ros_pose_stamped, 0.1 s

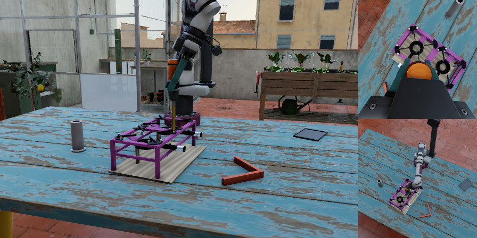R 503 90 246, 17 -40 -90, -92 -40 0, 35. Camera 1343 339 364, -94 -25 -24, -26 97 1
pose: {position: {x: 0.5033, y: 0.0897, z: 0.2460}, orientation: {x: 0.816, y: -0.534, z: 0.186, w: 0.123}}
gripper: {position: 0.0345}

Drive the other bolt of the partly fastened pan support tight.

pose: {position: {x: 0.5035, y: 0.0894, z: 0.2462}, orientation: {x: 0.816, y: -0.534, z: 0.186, w: 0.123}}
gripper: {position: 0.0001}
